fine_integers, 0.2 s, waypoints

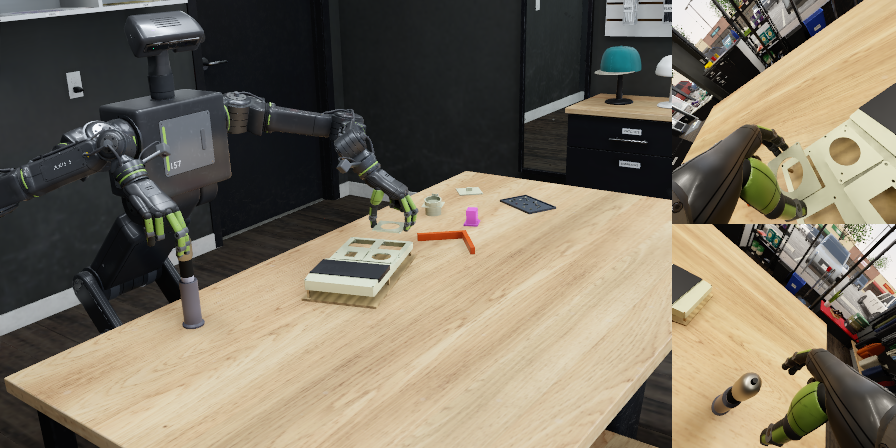R 429 -342 202, -1 0 -100, 100 0 -1, 87, tips 15 -4 125, 23 98 125, 7 97 126, -10 40 66, -21 39 60. L 568 234 99, 1 0 -100, -94 -33 -1, 70, tips 15 0 124, 24 -85 125, 6 -85 125, -10 -42 59, -21 -41 54. Base. Camera 1673 -1228 731, -63 71 -32, 76 65 -6
42911,-34225,20227,-22194,-22172,48,8660,1469,-399,12473,2330,9772,12520,661,9748,12560,-963,4045,6614,-2137,3925,5976,56811,23434,9853,-25567,18191,-73,7021,1545,25,12446,2366,-8504,12549,629,-8487,12546,-1029,-4180,5932,-2126,-4055,5390,0,0,0

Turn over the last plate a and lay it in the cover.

42884,-34201,20281,-22190,-22171,50,8632,1470,-409,12470,2328,9788,12517,658,9764,12560,-964,4047,6617,-2077,3858,6000,57086,23447,8415,-25615,18160,-38,5595,1542,-493,12467,2356,-8276,12551,624,-8152,12499,-1050,-4152,5946,-2086,-4050,5387,38,-10,-2
